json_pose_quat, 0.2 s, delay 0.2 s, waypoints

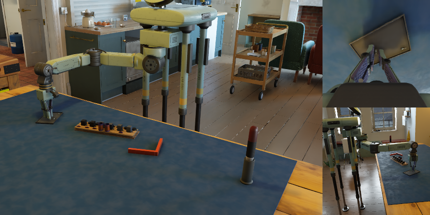R 718 -343 31, 0 0 -100, -100 -3 0, 11. Base. Camera 1727 980 707, -79 -49 -37, -53 85 2
{"arm": {"position": [0.718, -0.343, 0.031], "rotation": [0.003, 0.717, -0.697, 0.000], "gripper": 0.011}, "base": [0.000, 0.000, 0.000]}

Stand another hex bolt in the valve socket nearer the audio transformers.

{"arm": {"position": [0.717, -0.343, 0.023], "rotation": [0.003, 0.731, -0.682, 0.001]}, "base": [0.000, -0.001, 0.000]}
